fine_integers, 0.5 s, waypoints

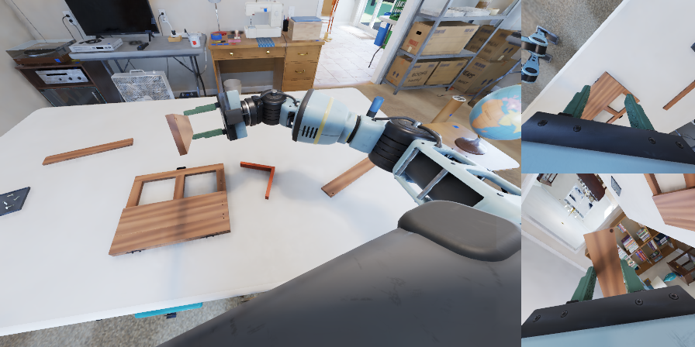R 593 -14 1009, 0 100 0, -50 0 -87, 44. L 415 307 1005, 21 -2 -98, 92 35 19, 62. Base. Head -22 50. Camera 203 -29 1252, 59 -24 -77, -38 -93 0
59332,-1396,100864,-15335,4131,4075,4390,41487,30685,100531,16847,24310,1536,6198,0,0,0,-3873,8732

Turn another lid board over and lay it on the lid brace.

58906,-1232,100853,-15328,4143,4093,3395,41729,24659,102986,10969,25642,-3802,6198,17,23,4,-3866,8733
